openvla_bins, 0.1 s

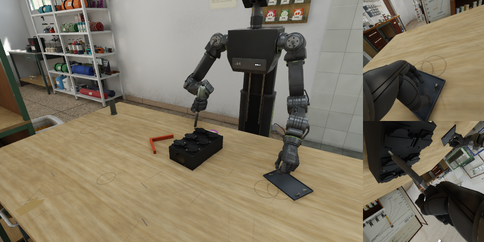R 42 -62 992, -80 27 -54, 58 57 -58, 0, tips 30 53 86, 17 30 59, 5 26 62, -8 23 59, -18 23 58. L 376 197 844, -29 84 46, 17 -42 89, 5, tips 14 -27 90, 15 -53 92, 5 -36 63, -8 -34 55, -18 -33 50. Base. Camera 577, -5 -91 -42

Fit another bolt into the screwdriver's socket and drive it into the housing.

128 129 128 128 128 128 0 128 128 128 128 128 128 128 128 128 128 128 128 128 128 128 128 128 128 128 128 128 17 128 128 128 128 128 128 128 128 128 128 128 128 128 128 128 128 128 128
